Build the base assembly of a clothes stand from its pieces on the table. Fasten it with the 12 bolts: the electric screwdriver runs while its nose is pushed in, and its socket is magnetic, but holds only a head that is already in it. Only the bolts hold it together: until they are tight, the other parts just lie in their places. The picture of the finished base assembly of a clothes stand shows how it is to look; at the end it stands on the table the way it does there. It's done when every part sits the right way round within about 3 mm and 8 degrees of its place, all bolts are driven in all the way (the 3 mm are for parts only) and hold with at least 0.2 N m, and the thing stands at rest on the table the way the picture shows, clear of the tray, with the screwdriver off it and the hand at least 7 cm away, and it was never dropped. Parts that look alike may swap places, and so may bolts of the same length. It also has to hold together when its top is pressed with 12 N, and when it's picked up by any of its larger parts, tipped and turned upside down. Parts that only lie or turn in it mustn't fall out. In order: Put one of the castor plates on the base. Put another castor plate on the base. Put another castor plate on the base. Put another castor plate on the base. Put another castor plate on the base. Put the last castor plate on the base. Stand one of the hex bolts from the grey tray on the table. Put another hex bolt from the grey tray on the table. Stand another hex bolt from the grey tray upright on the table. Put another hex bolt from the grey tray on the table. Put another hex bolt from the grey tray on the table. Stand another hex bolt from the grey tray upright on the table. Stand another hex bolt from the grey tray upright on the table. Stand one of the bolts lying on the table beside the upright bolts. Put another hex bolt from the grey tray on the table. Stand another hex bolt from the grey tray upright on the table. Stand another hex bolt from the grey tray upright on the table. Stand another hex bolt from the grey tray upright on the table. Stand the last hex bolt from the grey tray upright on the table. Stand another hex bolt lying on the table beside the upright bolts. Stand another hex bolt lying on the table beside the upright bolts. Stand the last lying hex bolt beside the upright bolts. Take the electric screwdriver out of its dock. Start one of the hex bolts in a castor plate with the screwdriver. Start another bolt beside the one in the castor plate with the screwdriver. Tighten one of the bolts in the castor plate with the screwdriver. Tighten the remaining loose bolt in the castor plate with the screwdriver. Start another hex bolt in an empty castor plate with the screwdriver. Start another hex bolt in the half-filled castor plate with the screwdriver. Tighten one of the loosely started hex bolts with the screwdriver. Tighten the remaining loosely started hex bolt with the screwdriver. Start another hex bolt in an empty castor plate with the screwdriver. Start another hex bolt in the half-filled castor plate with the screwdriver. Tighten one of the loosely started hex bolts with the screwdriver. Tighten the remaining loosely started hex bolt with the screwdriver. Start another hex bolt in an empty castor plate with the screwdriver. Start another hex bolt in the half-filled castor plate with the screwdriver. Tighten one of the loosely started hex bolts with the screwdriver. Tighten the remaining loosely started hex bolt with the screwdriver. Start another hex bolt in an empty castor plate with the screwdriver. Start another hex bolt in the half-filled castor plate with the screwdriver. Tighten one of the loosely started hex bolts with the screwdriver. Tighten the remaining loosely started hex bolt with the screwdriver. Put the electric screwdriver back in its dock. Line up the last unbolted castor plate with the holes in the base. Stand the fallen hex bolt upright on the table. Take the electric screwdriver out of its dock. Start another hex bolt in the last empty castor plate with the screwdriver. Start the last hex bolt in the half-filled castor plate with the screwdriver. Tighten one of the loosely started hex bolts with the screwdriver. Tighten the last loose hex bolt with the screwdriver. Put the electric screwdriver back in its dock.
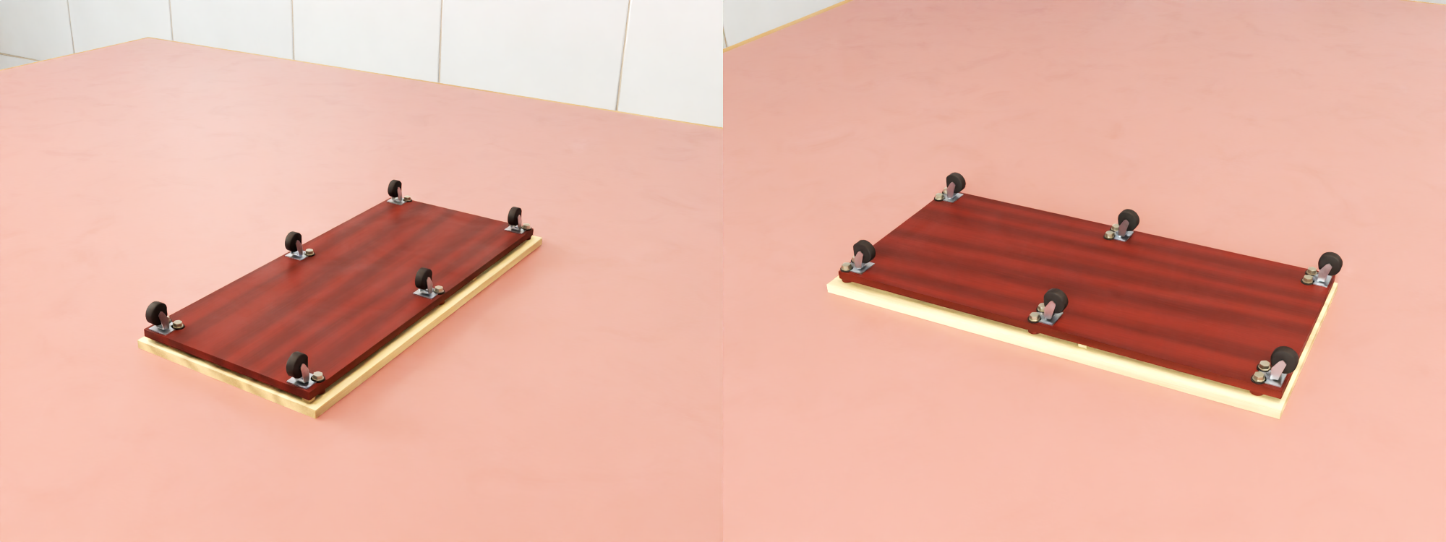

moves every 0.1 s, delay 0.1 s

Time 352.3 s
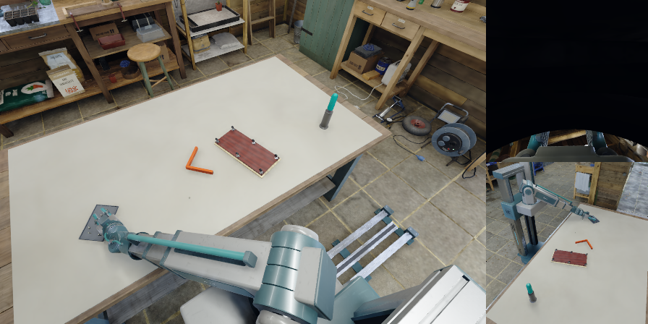C552 R358718353428534560436501423020e419686311

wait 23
R500500500500499500490
R500501501500497500500
R500503501500495500500
R499504501500493500500
R499505500500493500500
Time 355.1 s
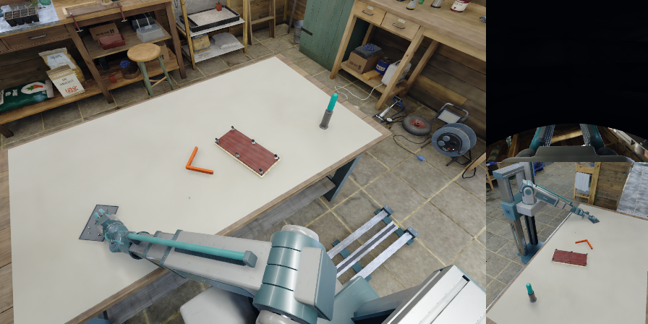C552 R358718353427534559438501422010e420686312

R500504500
R500503500
R500502500
R500502500
hold
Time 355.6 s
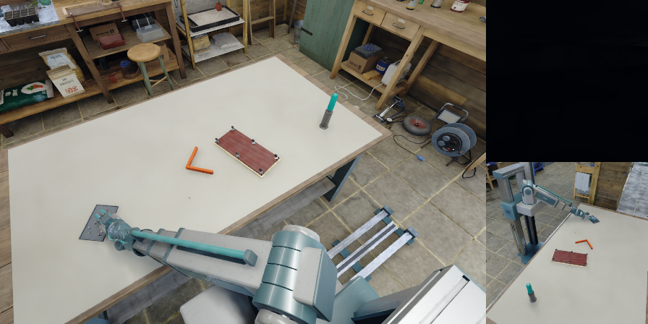C552 R358719353423534554443501418009e422687314

R500502500
R500502500
R500502500
R501502500
R500500500
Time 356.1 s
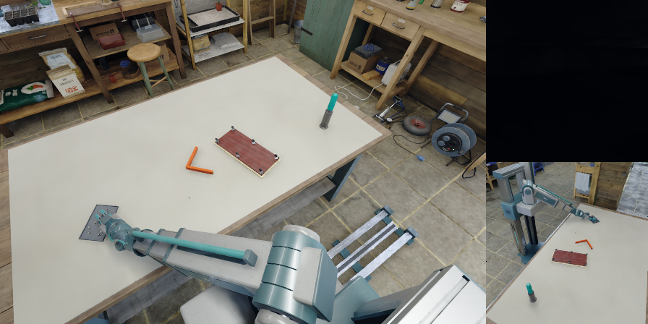C552 R358720353423534554443501418009e422688314

hold
R500500500
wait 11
R500500500500500500491
hold
hold
hold
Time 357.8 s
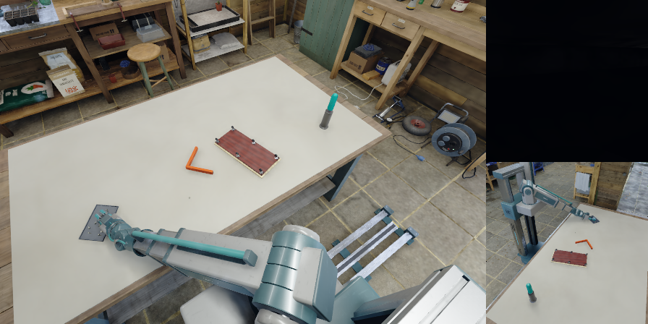C552 R358720353423534554443501418009e422688314

hold
hold
hold
R500498500
R500496500
